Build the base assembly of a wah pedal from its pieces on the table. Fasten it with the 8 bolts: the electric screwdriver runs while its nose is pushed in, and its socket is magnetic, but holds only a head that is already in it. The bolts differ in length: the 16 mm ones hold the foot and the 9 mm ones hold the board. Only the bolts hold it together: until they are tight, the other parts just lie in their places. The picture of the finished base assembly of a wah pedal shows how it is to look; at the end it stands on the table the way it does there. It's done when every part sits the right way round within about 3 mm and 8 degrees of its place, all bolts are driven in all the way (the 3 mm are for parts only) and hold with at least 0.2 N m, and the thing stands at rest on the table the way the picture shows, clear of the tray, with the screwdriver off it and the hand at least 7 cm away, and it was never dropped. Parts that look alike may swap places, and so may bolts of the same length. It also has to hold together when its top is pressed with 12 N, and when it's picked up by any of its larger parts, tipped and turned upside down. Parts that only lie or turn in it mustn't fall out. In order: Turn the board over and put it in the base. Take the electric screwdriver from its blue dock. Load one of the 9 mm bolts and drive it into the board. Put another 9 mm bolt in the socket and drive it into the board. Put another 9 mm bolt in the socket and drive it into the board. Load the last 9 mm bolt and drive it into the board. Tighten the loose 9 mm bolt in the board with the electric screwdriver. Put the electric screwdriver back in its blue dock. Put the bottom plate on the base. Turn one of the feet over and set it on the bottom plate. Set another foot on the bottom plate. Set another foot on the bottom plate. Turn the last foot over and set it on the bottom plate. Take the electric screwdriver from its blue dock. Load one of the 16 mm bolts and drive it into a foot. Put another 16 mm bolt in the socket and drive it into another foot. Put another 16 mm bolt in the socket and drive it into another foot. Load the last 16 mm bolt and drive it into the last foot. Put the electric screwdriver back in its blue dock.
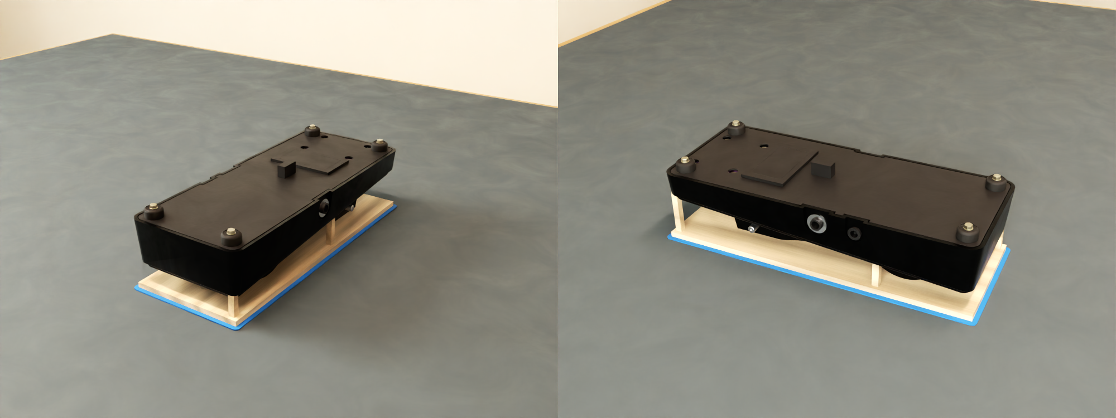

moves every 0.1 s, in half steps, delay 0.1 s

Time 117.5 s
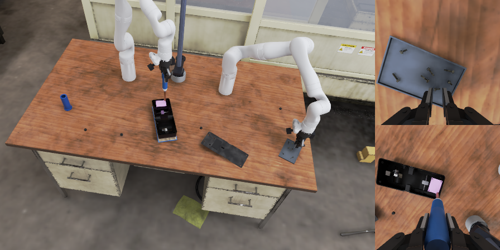C551 R485782560499600500453500588030e434670610 L679837495500600500513500599017e654713555

R504500504
hold
R500500500
R500500496
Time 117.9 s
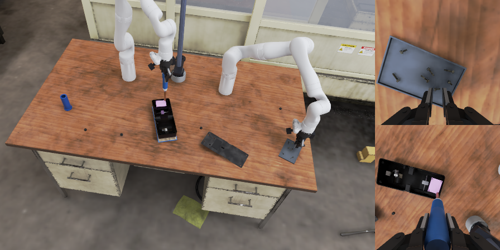C551 R485782560499600499453500588030e434670610 L679837495500600500513500599017e654713555

R500500494
hold
R500500502
hold
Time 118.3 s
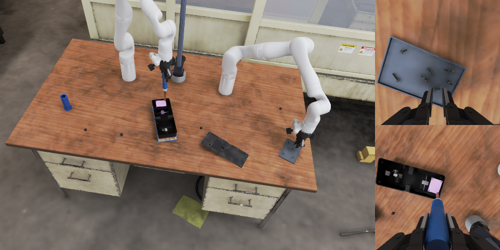C551 R485782560499600500453499588030e435670609 L679837495500600500513500599017e654713555

hold
hold
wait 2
Re490500493
hold
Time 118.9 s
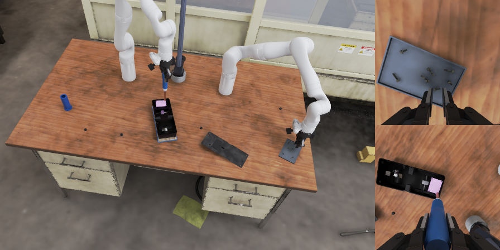C551 R485782560499600500453500588030e434670609 L679837495500600500513500599017e654713555

hold
hold
hold
hold
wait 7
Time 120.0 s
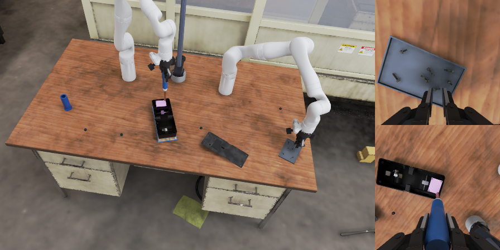C551 R485782560499600500453500588030e433670608 L679837495500600500513500599017e654713555

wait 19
R500504500
R500506500
hold
R500506500
hold
R500506500
R500508500
hold
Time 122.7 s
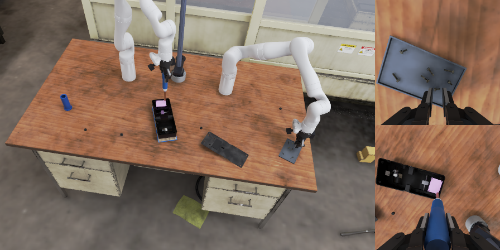C551 R485783560499600500453499588030e434670608 L679837495500600500513500599017e654713555

hold
hold
hold
hold
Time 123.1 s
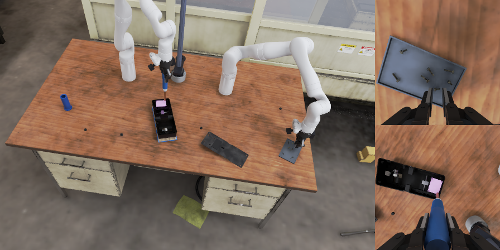C551 R485783560499600500453499588030e434670608 L679837495500600500513500599017e654713555

hold
hold
hold
hold
